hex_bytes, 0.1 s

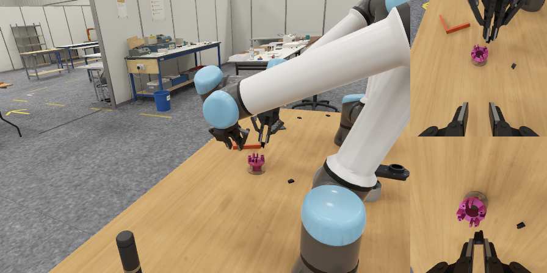R 193 438 999, -24 93 -28, 94 15 -29, 14. L 64 382 838, 24 87 43, 87 0 -49, 31. Camera 586, -3 38 92, 100 8 0

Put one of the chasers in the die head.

8138268687EE8777BDE7E78580E7EA8037E27FBA43
